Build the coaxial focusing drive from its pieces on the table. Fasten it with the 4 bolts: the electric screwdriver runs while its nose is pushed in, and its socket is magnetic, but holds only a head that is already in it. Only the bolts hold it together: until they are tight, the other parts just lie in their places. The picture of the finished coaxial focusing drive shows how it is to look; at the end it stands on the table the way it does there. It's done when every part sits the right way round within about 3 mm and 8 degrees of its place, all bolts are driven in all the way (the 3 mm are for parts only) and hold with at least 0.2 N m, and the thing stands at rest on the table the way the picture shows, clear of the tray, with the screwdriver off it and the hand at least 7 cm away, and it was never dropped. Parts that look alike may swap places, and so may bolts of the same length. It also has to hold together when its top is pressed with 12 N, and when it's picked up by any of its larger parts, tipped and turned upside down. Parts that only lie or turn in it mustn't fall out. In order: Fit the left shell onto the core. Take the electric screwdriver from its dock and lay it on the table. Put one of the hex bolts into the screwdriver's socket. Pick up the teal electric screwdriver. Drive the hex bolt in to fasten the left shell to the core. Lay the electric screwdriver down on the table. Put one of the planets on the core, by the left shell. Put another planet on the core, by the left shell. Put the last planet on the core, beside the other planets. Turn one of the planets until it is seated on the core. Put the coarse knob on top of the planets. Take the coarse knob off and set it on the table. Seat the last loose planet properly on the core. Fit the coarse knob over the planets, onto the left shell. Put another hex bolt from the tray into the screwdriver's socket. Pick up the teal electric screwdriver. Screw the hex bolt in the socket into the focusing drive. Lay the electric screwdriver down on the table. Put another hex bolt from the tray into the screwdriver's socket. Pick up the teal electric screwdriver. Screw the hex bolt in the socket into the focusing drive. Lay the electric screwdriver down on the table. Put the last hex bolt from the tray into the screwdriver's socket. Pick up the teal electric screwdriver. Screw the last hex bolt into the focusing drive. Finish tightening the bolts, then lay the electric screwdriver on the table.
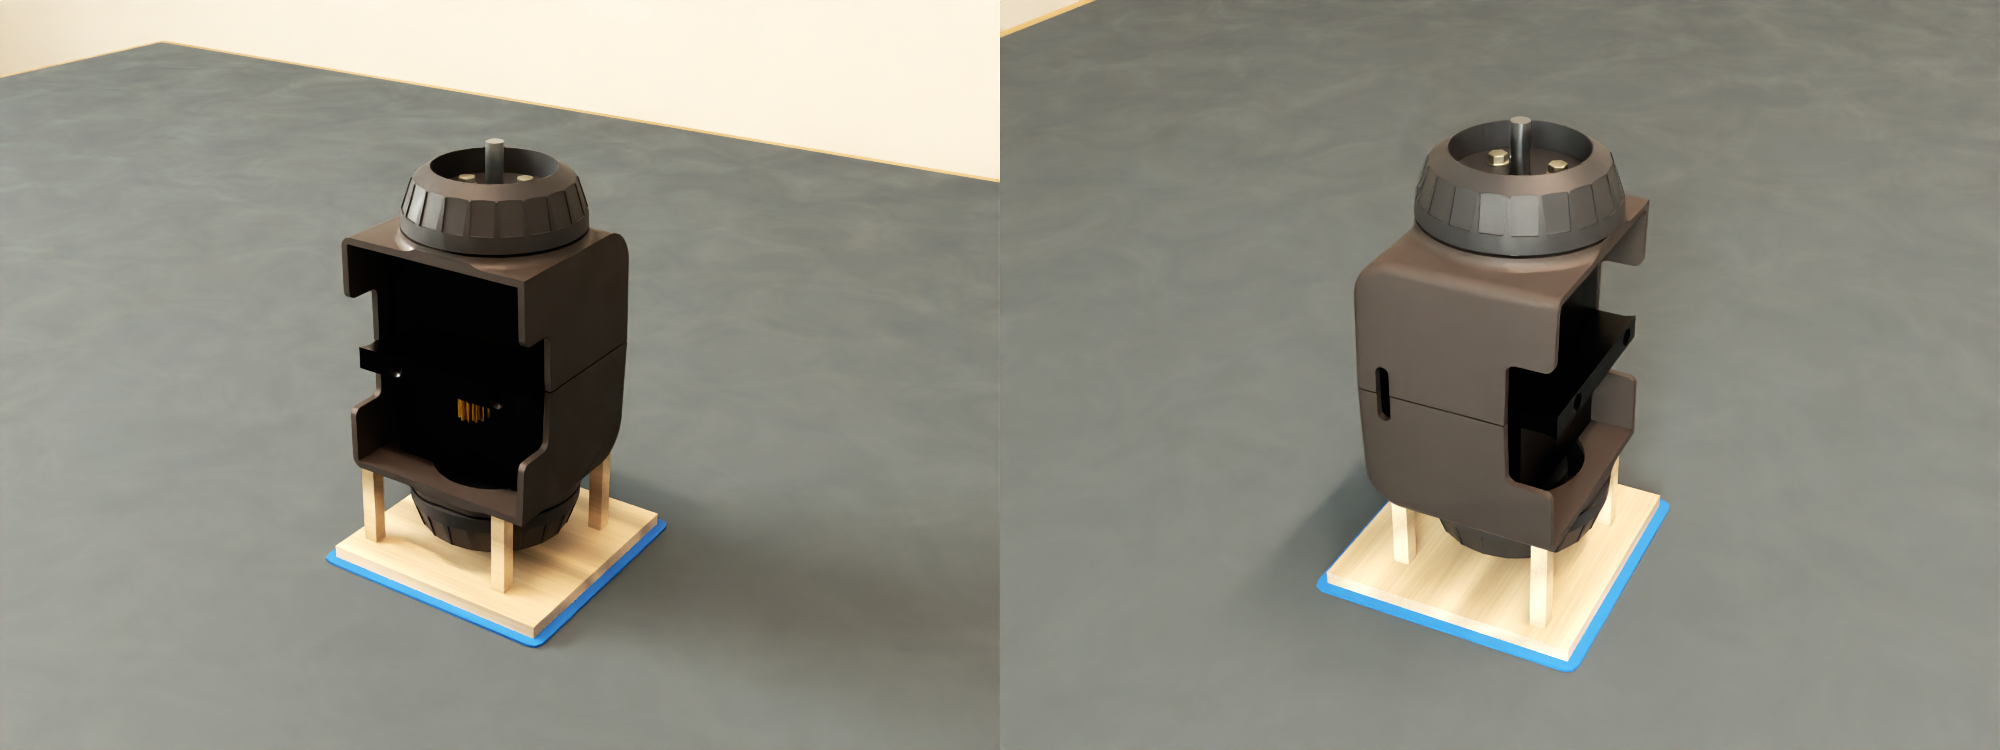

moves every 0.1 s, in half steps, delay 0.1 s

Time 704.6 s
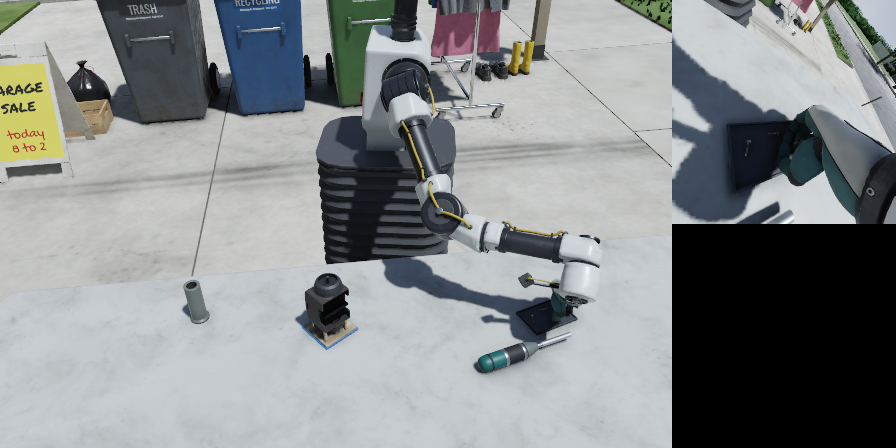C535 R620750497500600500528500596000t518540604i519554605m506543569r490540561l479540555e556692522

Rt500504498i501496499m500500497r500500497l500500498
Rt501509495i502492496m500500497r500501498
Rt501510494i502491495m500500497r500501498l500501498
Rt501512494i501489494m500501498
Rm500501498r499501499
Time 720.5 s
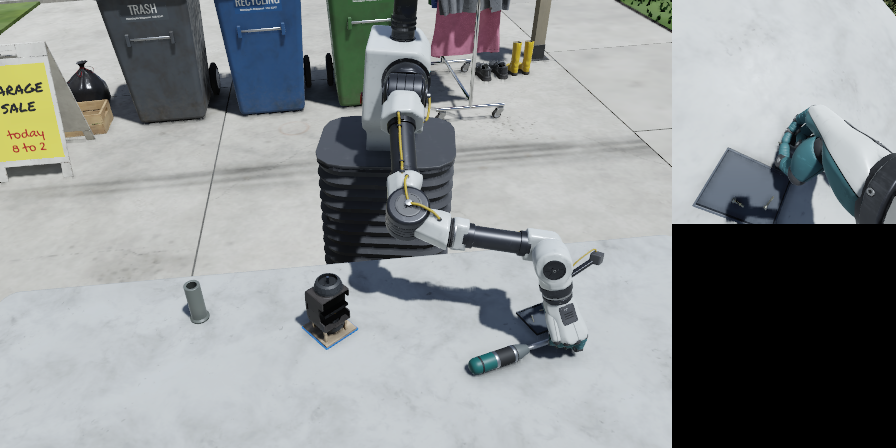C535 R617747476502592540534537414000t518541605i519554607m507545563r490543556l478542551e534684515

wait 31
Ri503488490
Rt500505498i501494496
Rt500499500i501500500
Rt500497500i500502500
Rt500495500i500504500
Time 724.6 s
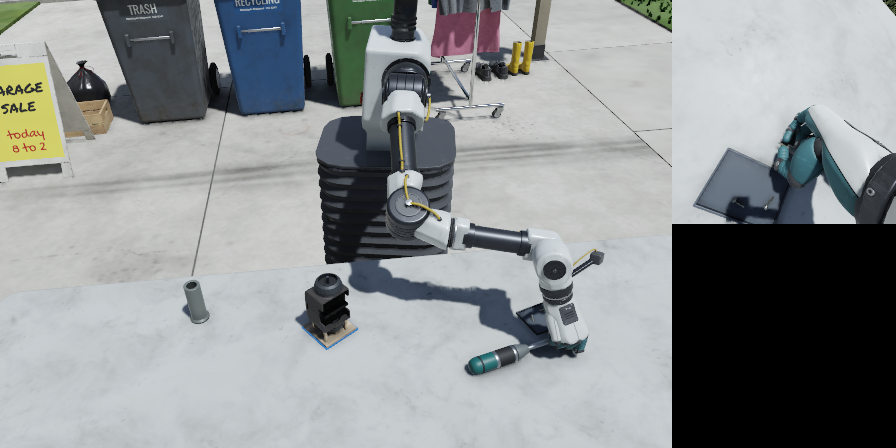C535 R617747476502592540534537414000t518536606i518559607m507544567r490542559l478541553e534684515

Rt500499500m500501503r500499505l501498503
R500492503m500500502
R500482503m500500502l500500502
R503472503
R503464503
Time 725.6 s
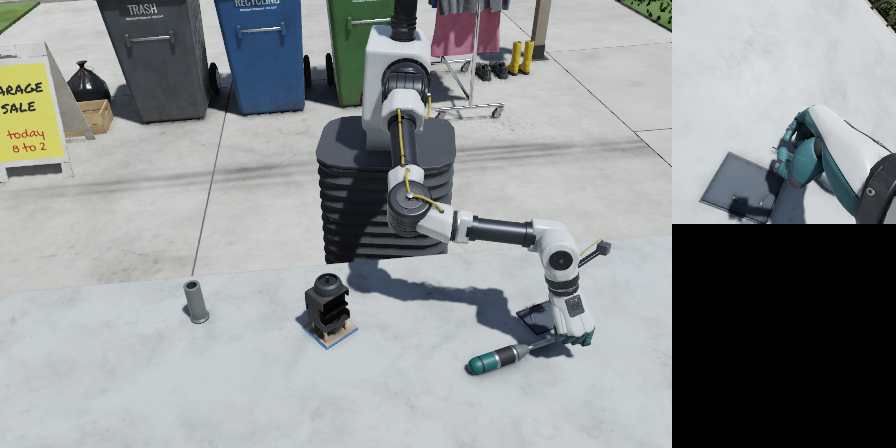C535 R618738473502592540534537414002t518534606i518559608m507543574r490541566l479539559e535678513

R504474472
R501484486
R499490496
hold
hold
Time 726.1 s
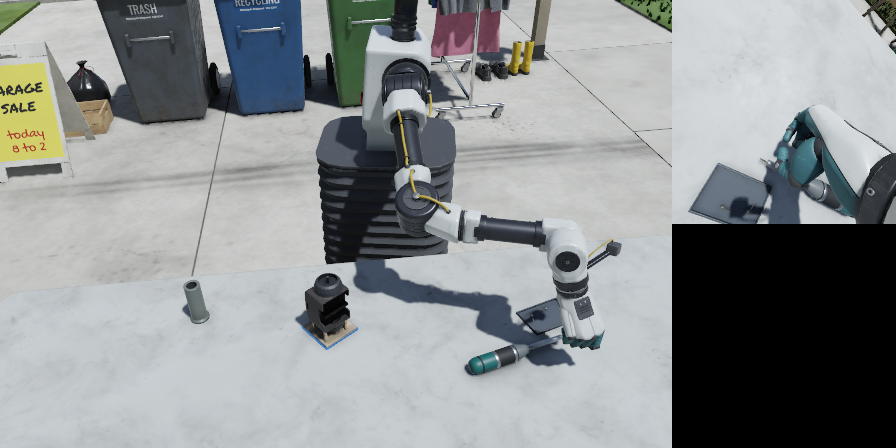C535 R619733467502591540534537414002t518534606i518559608m507543574r490541566l479539559e539679513

hold
hold
hold
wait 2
B503502496
B507506488
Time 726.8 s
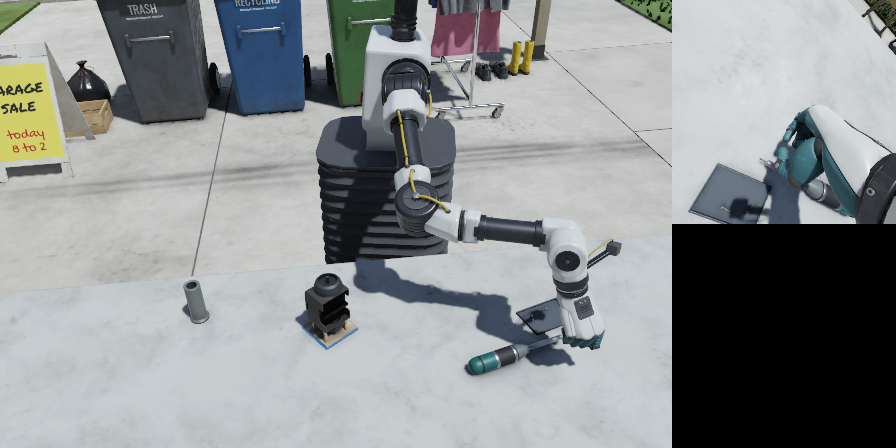C535 R619733467502592540534537414002t518534606i518559608m507543574r490541566l479539559e539679513

B513511479
R501494504500500500500 B519516470
B525520461
B530524454
B535528446
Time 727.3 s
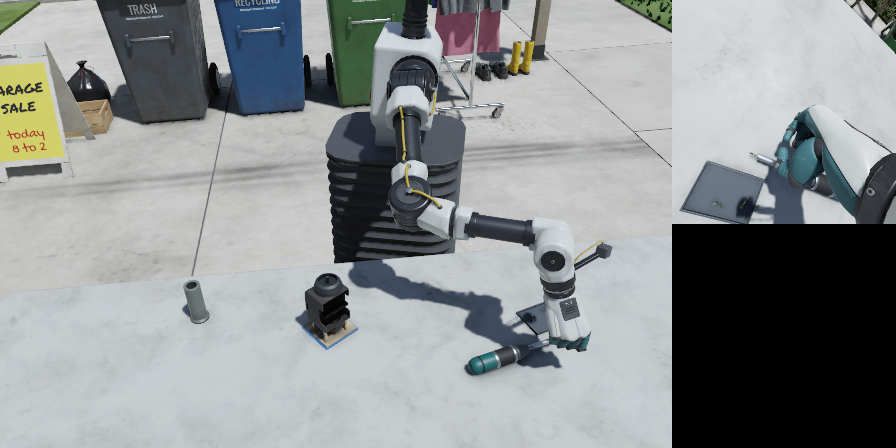C535 R611733465506591540526537411002t518534606i518559608m507543574r490541566l479539559e537679518

B539531439
B544534432
B547536427
B551538421
B553539419
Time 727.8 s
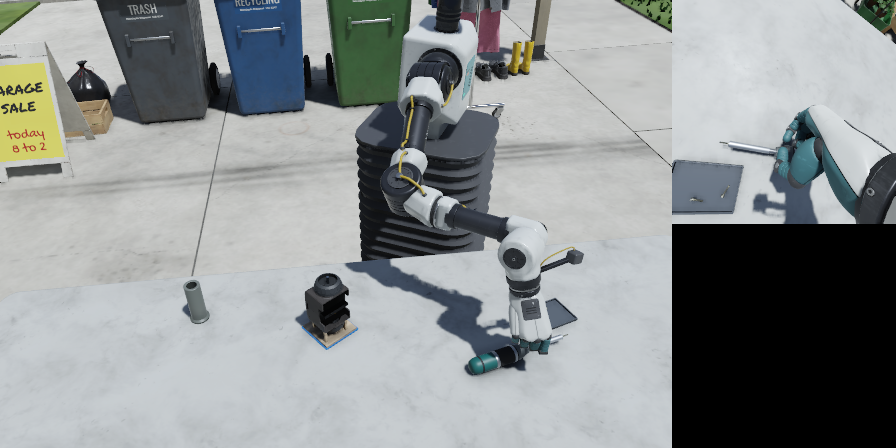C535 R594733465516591537504537407002t518534606i518559608m507543574r490541566l479539559e535679533

B555541417
B557542414
B558543411
B558543412
R501498501 B557542414
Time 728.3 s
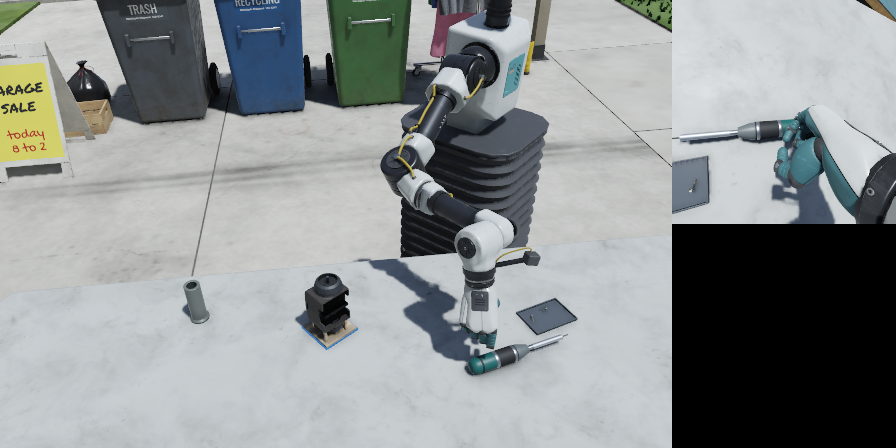C535 R573733470526591531476537410002t518534606i518559608m507543574r490541566l479539559e536679552

B557541414
B554539418
B551538421
B548537426
B545534431
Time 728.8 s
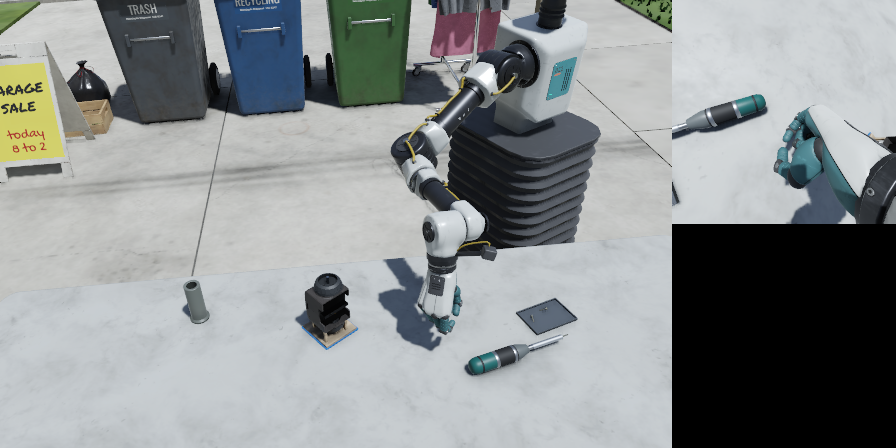C535 R555733481534591522451537421002t518534606i518559608m507543574r490541566l479539559e544679571

B540531438
B535528445
B531525451
B526520460
B520516468
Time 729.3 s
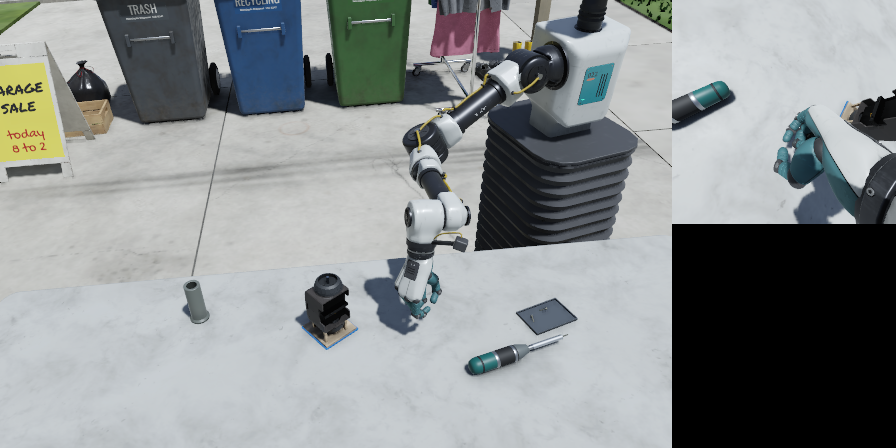C535 R545733491538591515436537433002t518534606i518559608m507543574r490541566l479539559e553679582

B514512477
B508507486
hold
hold
hold
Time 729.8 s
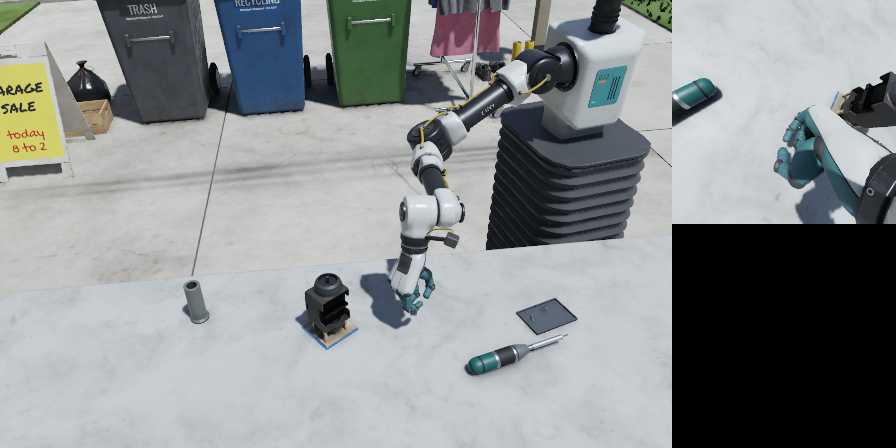C535 R542733495538591513432537436002t518534606i518559608m507543574r490541566l479539559e556679586

hold
hold
hold
hold
hold
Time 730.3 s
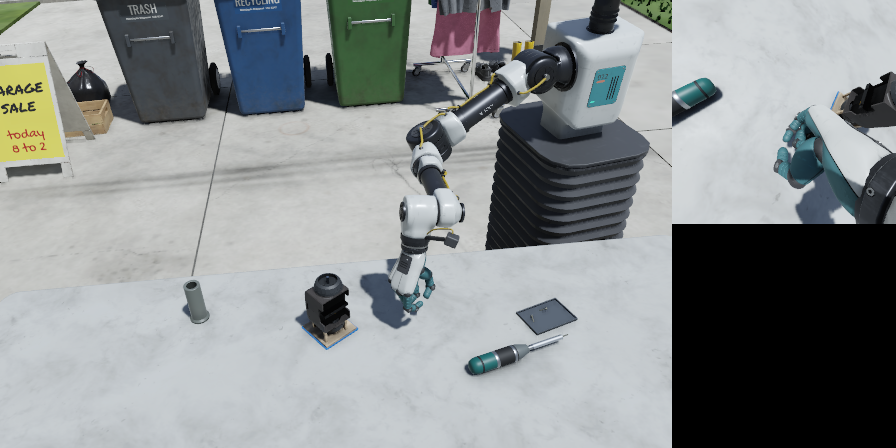C535 R542733495538591513432537436002t518534606i518559608m507543574r490541566l479539559e556679586

hold
hold
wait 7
R504496502500498500500t500499500i500501500
R510494496499494501500
R519494488496488504500i500501500
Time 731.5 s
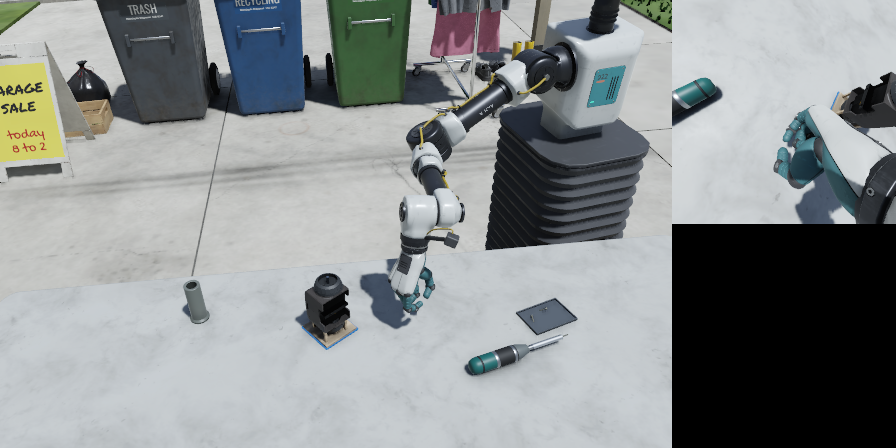C535 R542733494538591513433537436003t518534606i518560608m507543574r490541566l479539559e556679586

R531494480494478505500
R539494475491472505500
R545492469490466507500
R548490467488464508500
R550490465488462508500
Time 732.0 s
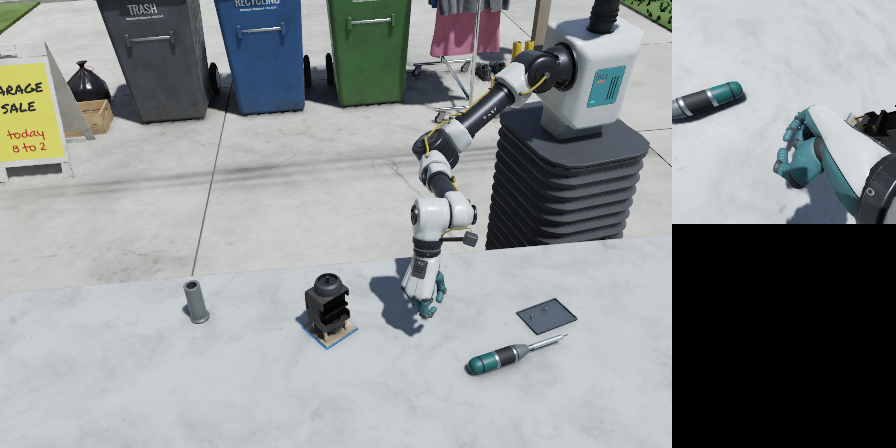C535 R550732488531594515446530421003t518533606i518560608m507543574r490541566l479539559e560684583

R550490465488464508500
R550492465488462508500
R550492465488464508500
R548492464487462509500
R550492465488464508500
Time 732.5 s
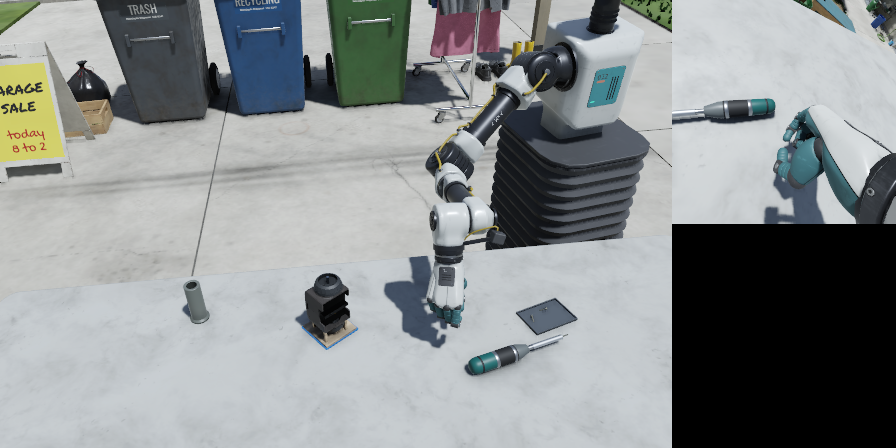C535 R561731479520597514472519406004t518533606i518560608m507543574r490541566l479539559e568691576

R548492467488464508500
R550492465488464508500
R547490465488462508500
R547490465488462508500
R548490467488462508500
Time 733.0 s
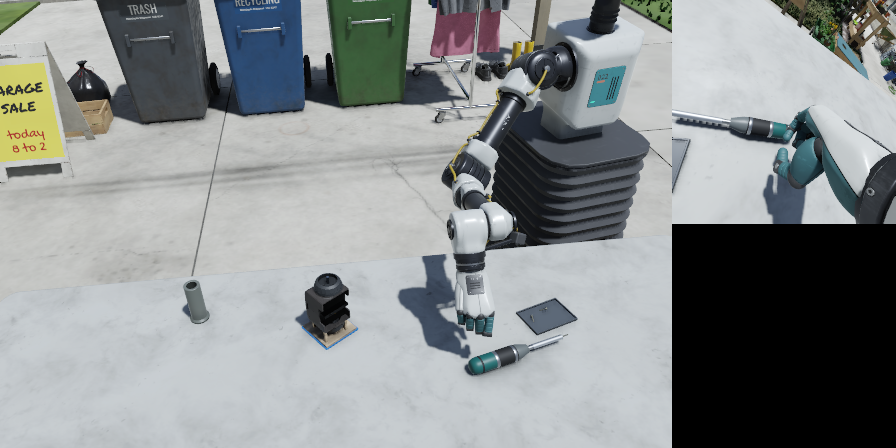C535 R571730470510599509501509400004t518533606i518560608m507543574r490541566l479539559e577695569

R548492467488464508500
R548492467488464508500
R544492471490468507500
R536494477491472505500
R526498484493480504500
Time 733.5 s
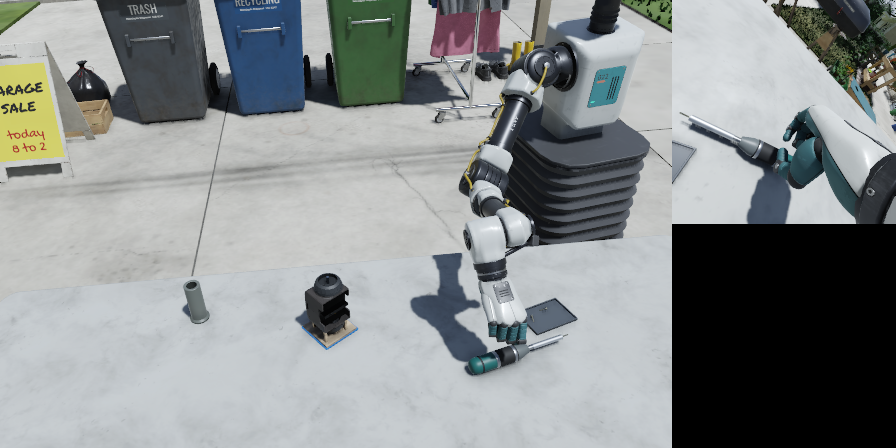C535 R582729462502600503530502404004t518533606i518560608m507543574r490541566l479539559e587695561

R516508491494488503500
R509512498
hold
R503500503500500500500
hold
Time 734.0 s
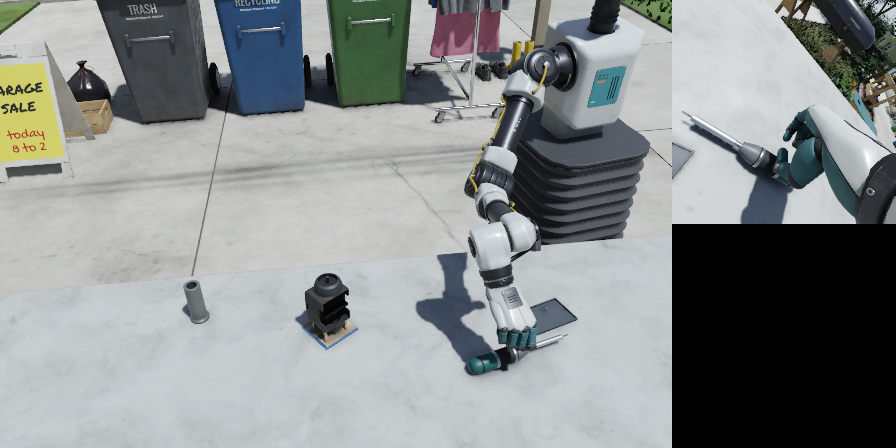C535 R584731460500600500537500407004t518533606i518560608m507543574r490541566l479539559e590696559

hold
hold
hold
hold
hold
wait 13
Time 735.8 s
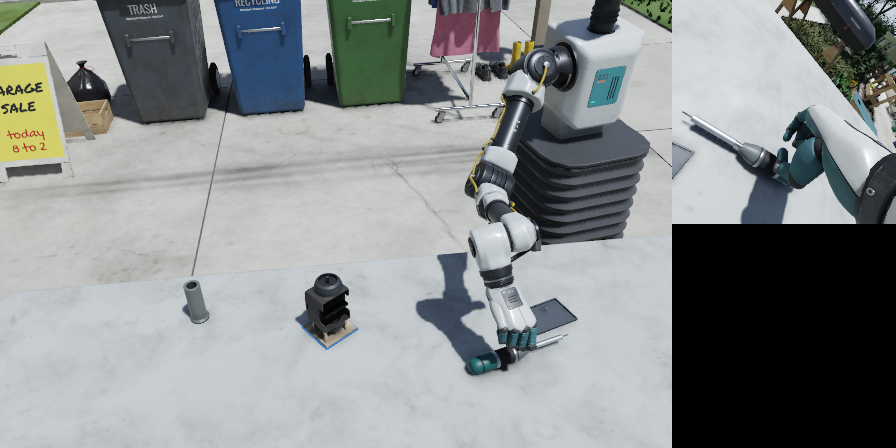C535 R585731460500600500537500407004t518533606i518560608m507543574r490541566l479539559e590695559

hold
hold
hold
hold
hold
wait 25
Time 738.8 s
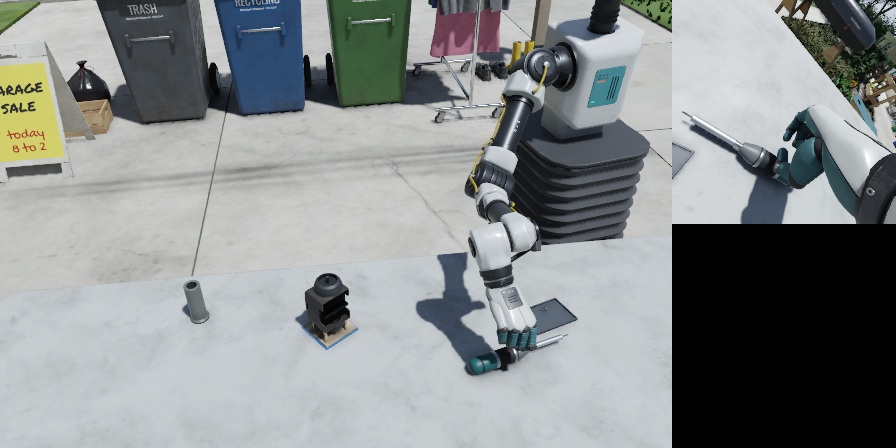C535 R585731460500600500537500407004t518533606i518560608m507543574r490541566l479539559e590695559

hold
hold
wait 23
Rt500496506i499505507m499501505r500499502
Rt500486514i497520516m499504522r500498515l501497506
Rt501470517i499535516m497526543r498510540l500502529
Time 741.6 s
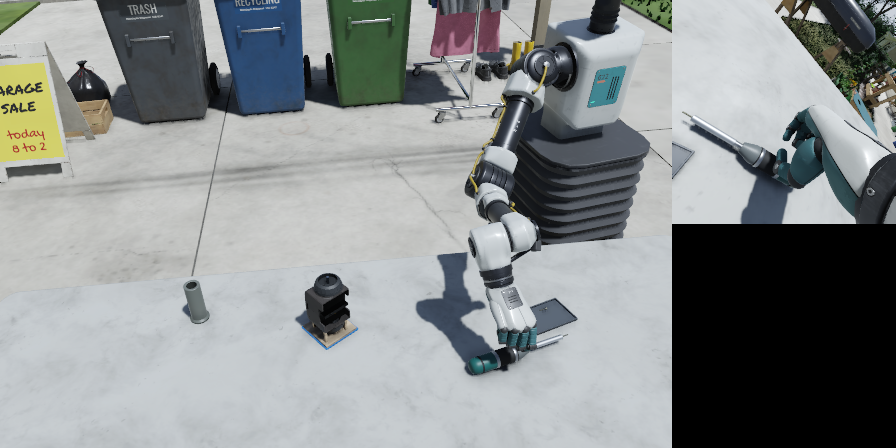C535 R585731460500600500537500407008t518531610i517564613m506543577r490540567l479539560e590695559

Rt498462511i503536508m497549543r497543553l496528547
Rt499474504i505521501m498557526r496568537l493558538
Rt498485499i504508499m501532508r499549514l492562512
Rt499493498i502503499m501518500r501522500l496538494
Rr501509498l500512495
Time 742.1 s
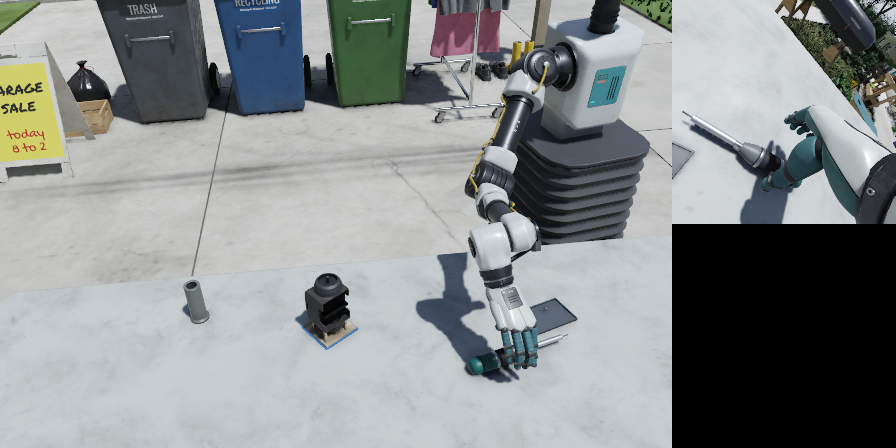C535 R585731460500600500537500407096t516491624i520604625m504600626r487599623l472597606e590695559

Rl500505497
Rm500501500
hold
R498498504t499512502i500495500m500493500r500492500l500494503
R493508507t499517502i500490500m500488500r500487500l500490505
R485520511500502500500t500515501m500489500r500488500l500489505
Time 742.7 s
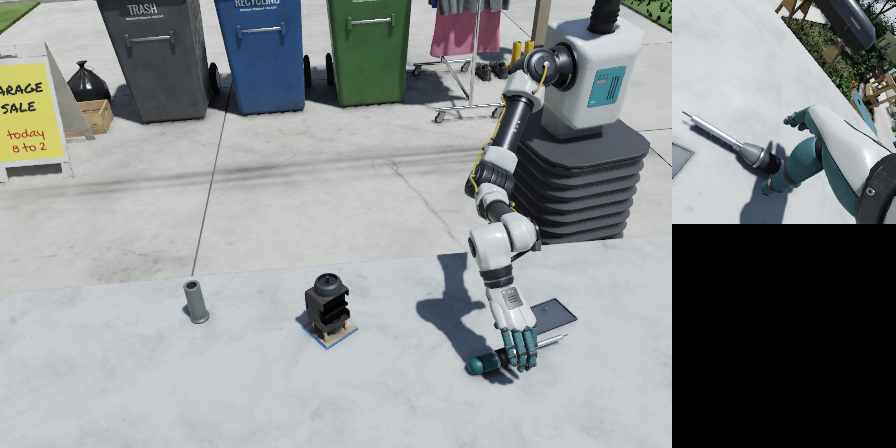C535 R584731460500600500537500407096t515490624i521600626m504605625r487604621l472601604e590695559

R480532513500504500500t500510500i500495498m500488500r500488500l500490503
R478536515t500503500i500493499m500488500r500489500l500495501
R483534511t500505500i500496500m500495500r500495500l500496500
R491530508i500495500m500495500r500497500
R498524504t500503500i500496500
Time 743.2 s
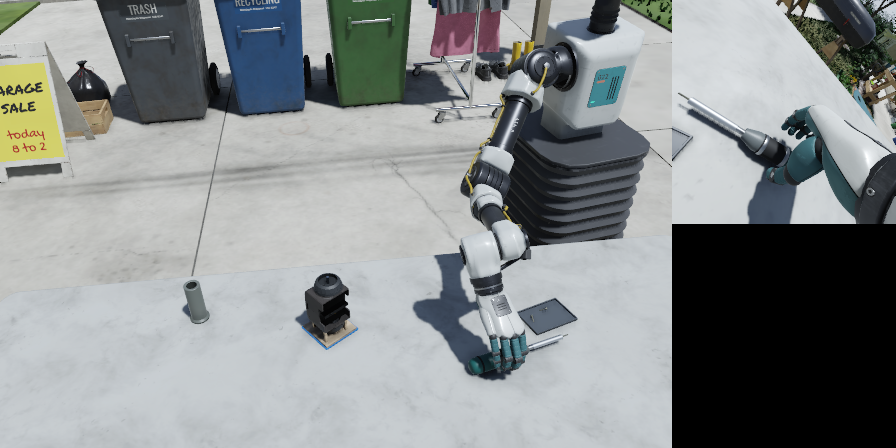C535 R580739462500600500535500406065t515507625i521587625m504586625r487585621l472587609e588697561

R503520503i500498500m500499500
R501510501t500510499i500494500m500496499r500499500
Rt501519498i500491500m500494499
Ri500491499
R503494503t500498500i500498500m500496500r500495500l500495500
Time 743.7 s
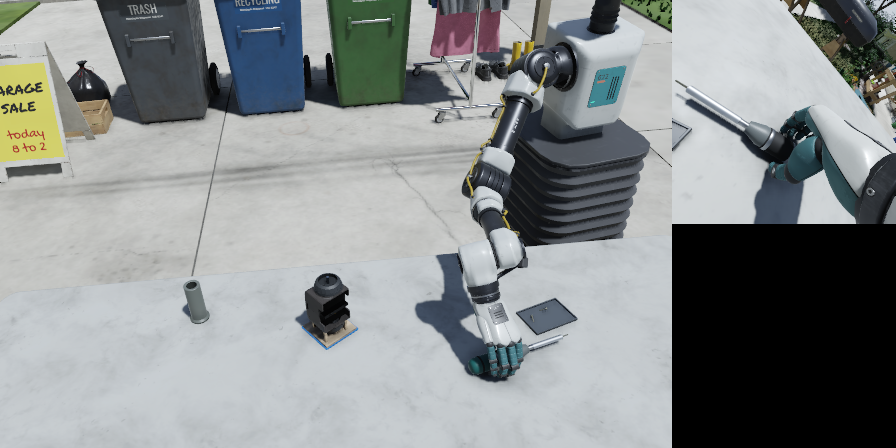C535 R580744462500600500535500406046t515519624i521579625m504581625r488584622l472586609e589698561

Rt499491501r500494500
Rt499495501i500501501m500496501l500495500
R503496503500502500500t500498500r500495500l500495500
Rt500499500m500496500r500495500l500495500
Rm500495500r500495500l500495500
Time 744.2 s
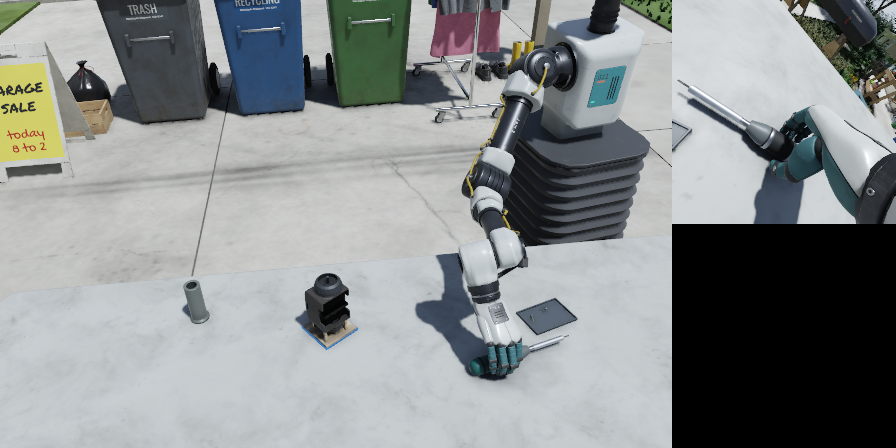C535 R580744462500600500535500406043t515518624i521577626m504575625r488578622l472579609e589698562

Rm500495500r500495500l500495500
Rm500495500r500495500l500495500
Rm500495500r500495500l500495500
Rm500495500r500495500l501495500
Rm500495500r500495500l501495500
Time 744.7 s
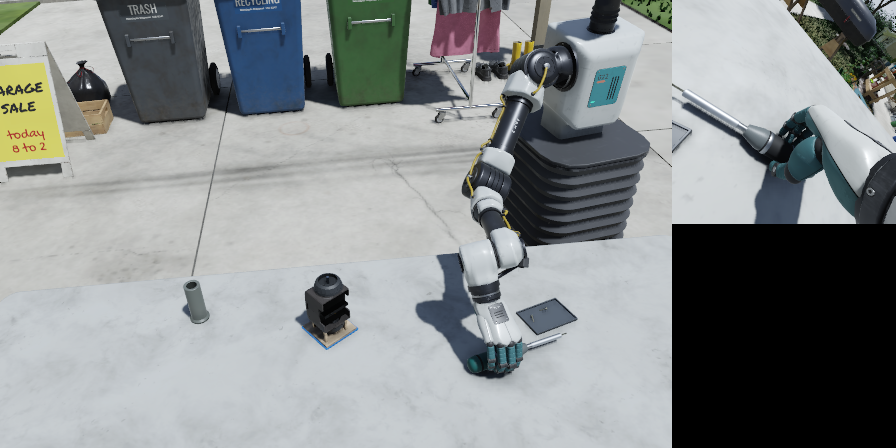C535 R580744462500600500534500406041t515517624i521577626m504568625r488569622l472571609e589698562

R500492503t500502500i500498500m500499500r500497500l500498500
Rt501515498i500491498m500497498
Rt502528494i500485497m500493497
Rt503534490i500483496m500490496r500495498
Rt502530490m501488495r501493498
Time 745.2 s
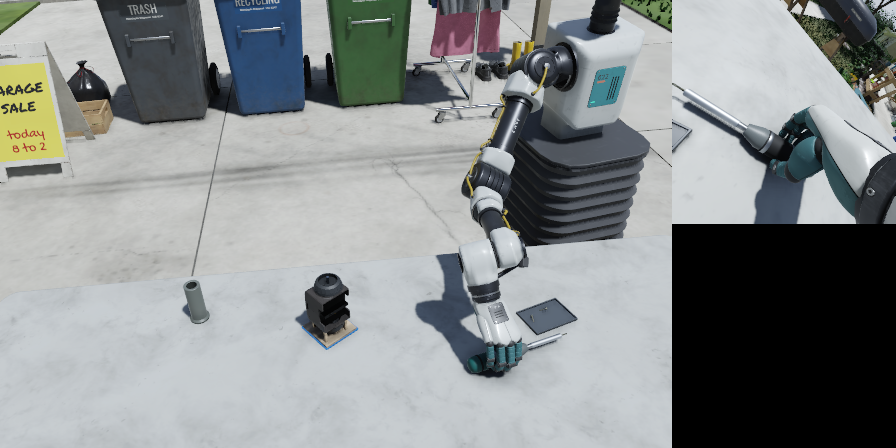C535 R580744462500600500534500406032t515521624i520568624m504567626r487567622l472567609e589698562

Rt502532489i500485496m501484494l500496500
hold
hold
Rt500533489r500494498
Rm501486495
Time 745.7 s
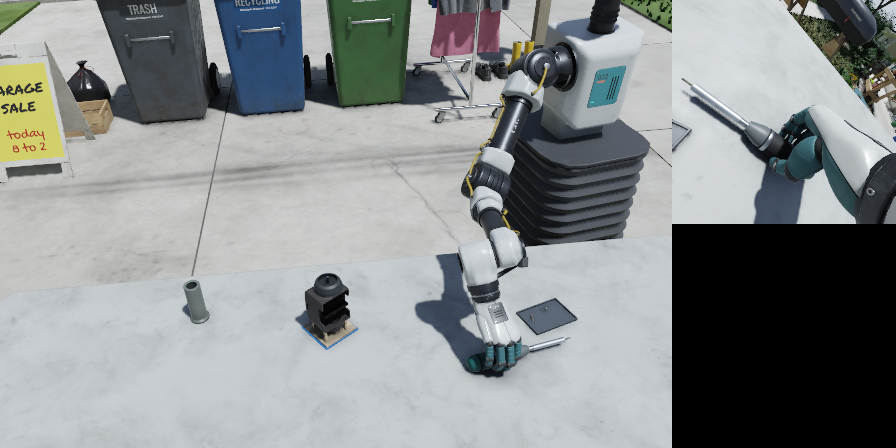C535 R579744462500600500534500406030t517522624i521567624m504566626r488565622l472563609e589698562

hold
R503496503
hold
Rt499533488
hold
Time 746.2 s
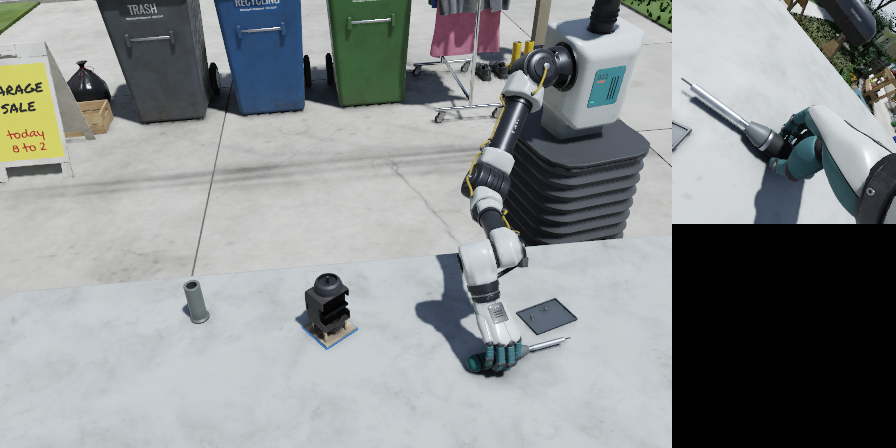C535 R579744462500600500534500406030t517522625i521567624m504566626r487565621l472563609e589698562

hold
hold
hold
hold
R503484503t499533489
R503470503
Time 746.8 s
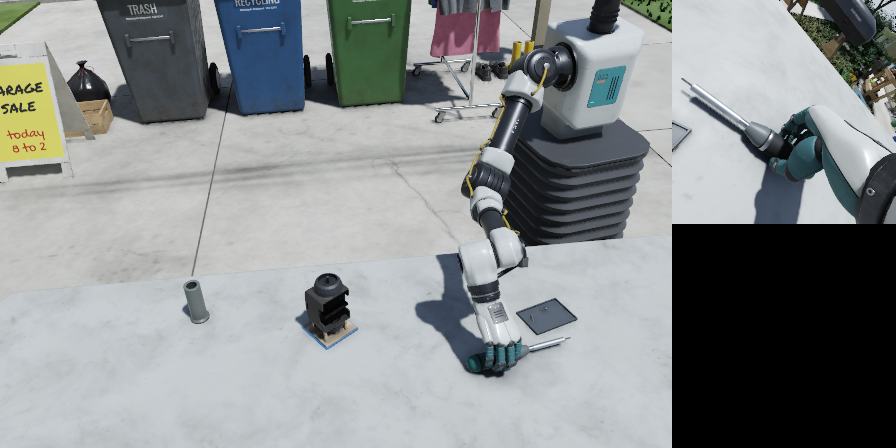C535 R580744462500600500534500406030t517522624i521567625m504566626r487565621l472563609e589698562

R496450504500500506500t498533489
R483436508498502510500
R467432511499506517500
R454436518499508525500
R441436522499510531500
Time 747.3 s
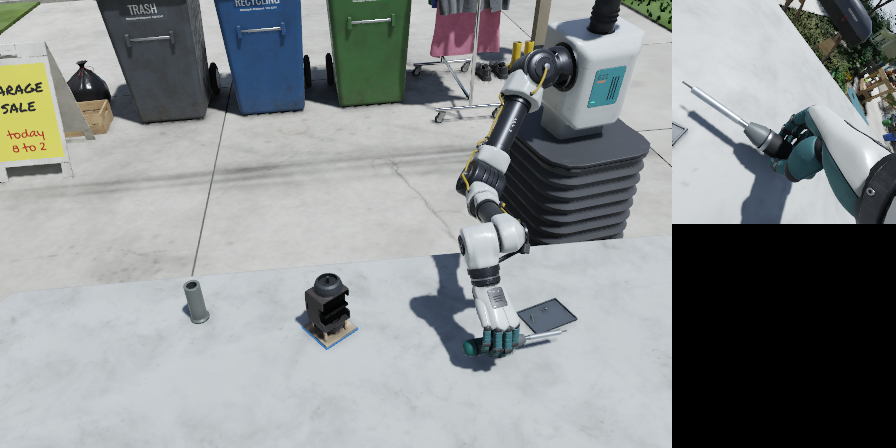C535 R575733463493600500532502405030t516522624i521567625m504566626r487565621l472563609e585697563

R434434526498510537500
R430430524498512537500
R431432525498512540500t497533489
R430432524498512540500
R431432525498510540500
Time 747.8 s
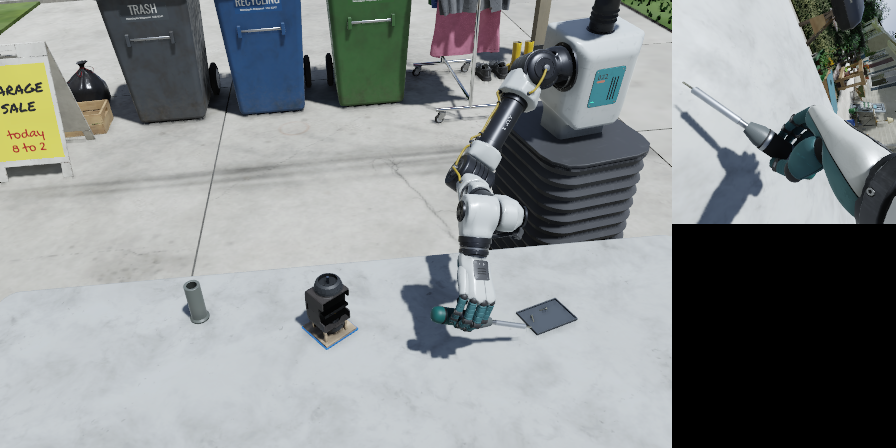C535 R558718468464593500521509403030t516522624i521567625m504566626r487565621l472563609e579694566

R428432525498510540500
R431434525498512540500
R430434524498512540500
R431432523498512540500
R428432525498512540500
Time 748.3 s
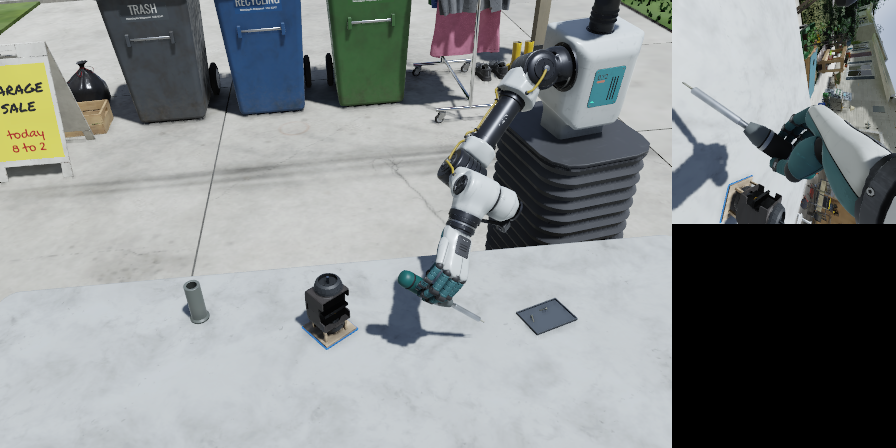C535 R540703474436577504509512401030t516522624i521567625m504566626r487565621l472563609e575692568

R428432525498512540500
R427434527498512540500
R428434525498512540500t497533488
R430438524498512540500
R427436524498512540500
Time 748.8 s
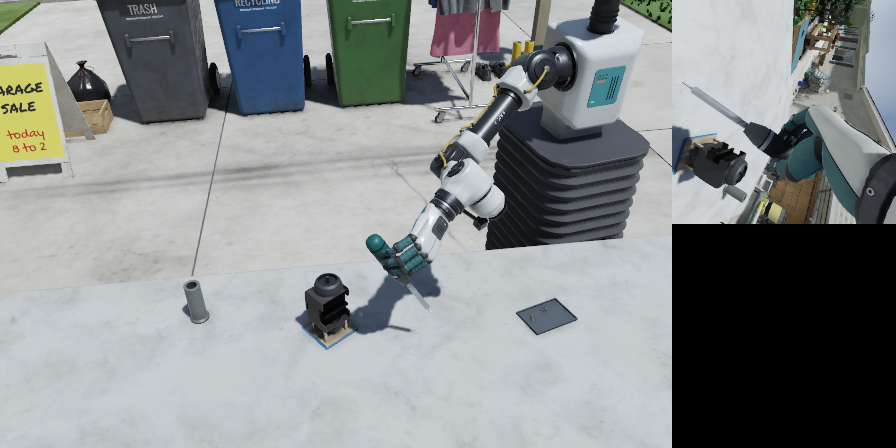C535 R521688479416553510495512401030t516522624i521567625m504566626r487565621l472563609e570688570

R430436524498510540500t496533488
R428434525498510540500m500485494
R427434527498512540500
R427436527497512538500
R430438524498512537500
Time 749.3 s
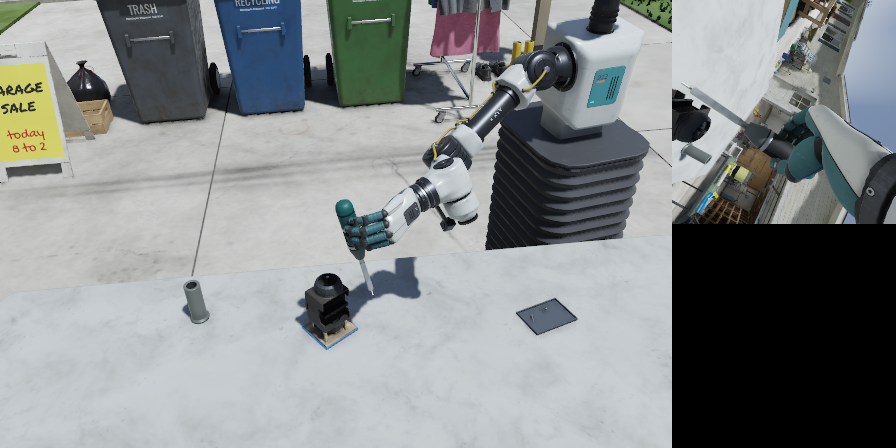C535 R502672485405524519482507402030t515522624i521567625m504566626r487565621l472563609e566684572

R435442521499510534500
R448456518499508528500t497533489
R464470514498504521500
R480490510499502514500
R491506508
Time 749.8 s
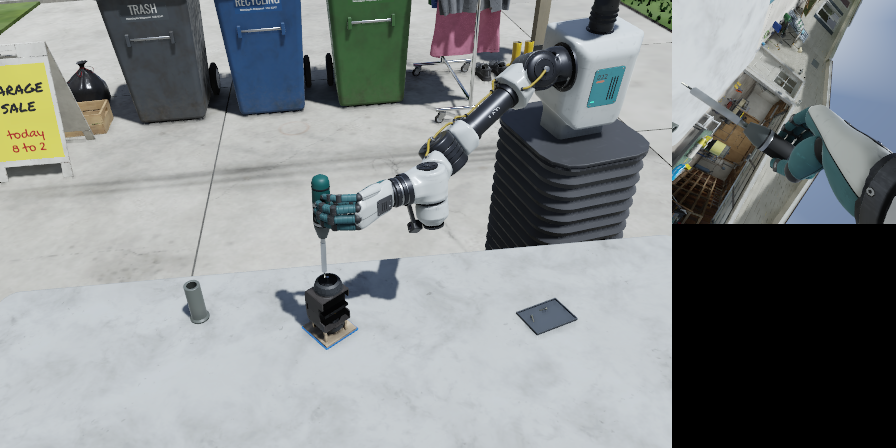C535 R489662489403502525475500403030t515522624i521567625m504566626r487565621l472563609e563680573

R498512507r501495499
R501506504
hold
Rr501494498
hold
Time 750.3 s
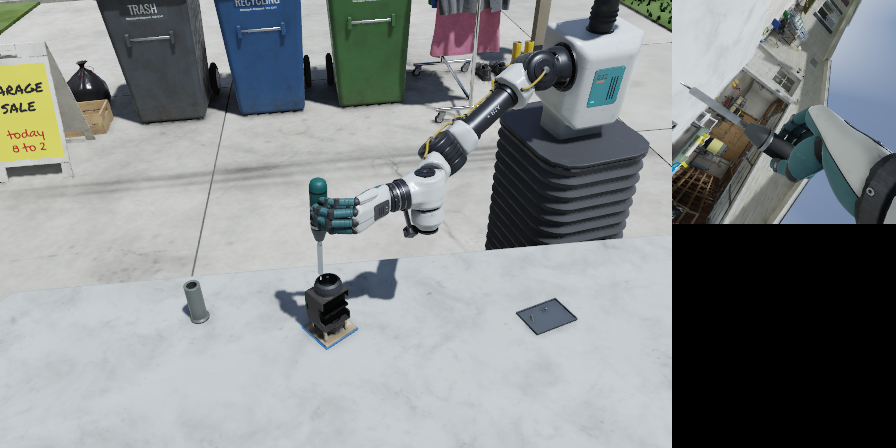C535 R488664489403500525475500403030t515522624i521567625m504566626r488565622l472563609e563681574

hold
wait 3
Rt496533488
Rr500495499
hold
Rt497533489
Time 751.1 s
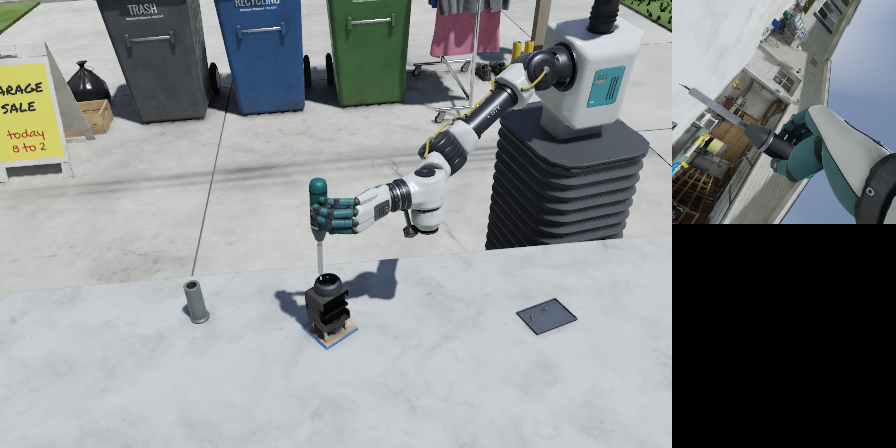C535 R488664489403500525475500403030t515522624i521567625m504566626r488565622l472563609e563681574

Rr501493498
hold
hold
Rt498533489
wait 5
Rt499533489
hold
